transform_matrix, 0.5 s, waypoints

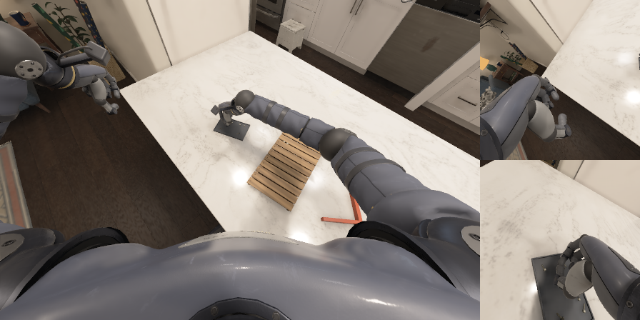R 609 59 24, -8 16 -98, 90 44 0, 0, tips 18 41 106, 19 53 107, 7 45 63, -10 43 56, -22 42 51. L 470 331 273, 0 0 -100, -98 -21 0, 18, tips 17 -24 106, 17 -70 108, 6 -44 74, -10 -40 66, -22 -39 59. Base. Camera 114 -1 597, 46 -1 -89, -2 -100 0
right matrix: -0.436 0.897 -0.077 0.609 0.883 0.442 0.156 0.059 0.174 0.000 -0.985 0.024; gripper: 0.000; thumb: 0.018 0.041 0.106; index: 0.019 0.053 0.107; middle: 0.007 0.045 0.063; ring: -0.010 0.043 0.056; little: -0.022 0.042 0.051
left matrix: 0.209 -0.978 0.000 0.470 -0.978 -0.209 -0.002 0.331 0.002 0.000 -1.000 0.273; gripper: 0.018; thumb: 0.017 -0.024 0.106; index: 0.017 -0.070 0.108; middle: 0.006 -0.044 0.074; ring: -0.010 -0.040 0.066; little: -0.022 -0.039 0.059
base: 0.000 0.000 0.000

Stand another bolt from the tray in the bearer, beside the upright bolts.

right matrix: -0.726 0.687 -0.036 0.621 0.686 0.727 0.034 0.003 0.050 0.000 -0.999 0.044; thumb: 0.019 0.046 0.103; index: 0.020 0.049 0.105; ring: -0.010 0.042 0.056; little: -0.021 0.042 0.051
left matrix: 0.210 -0.978 0.000 0.470 -0.978 -0.210 -0.004 0.331 0.003 0.001 -1.000 0.273; index: 0.017 -0.069 0.108; ring: -0.010 -0.040 0.065; little: -0.021 -0.039 0.059
